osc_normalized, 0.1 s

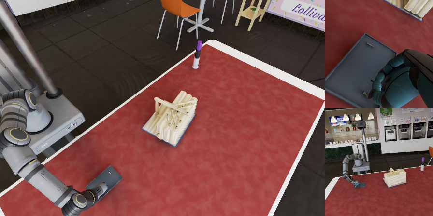R 531 9 21, -27 -11 -96, 11 98 -14, 0, tips 15 33 90, 16 45 91, 6 36 59. Base. Camera 892 18 946, -40 46 -79, 74 67 1

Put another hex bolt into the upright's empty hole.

[-0.002, 0.002, 0.002, 0.000, 0.000, 0.000, 1.00, 0.000, 0.000, 0.000, 0.000, 0.000, 0.000, 0.000, 0.000, 0.000, 0.000, 0.000, 0.000]
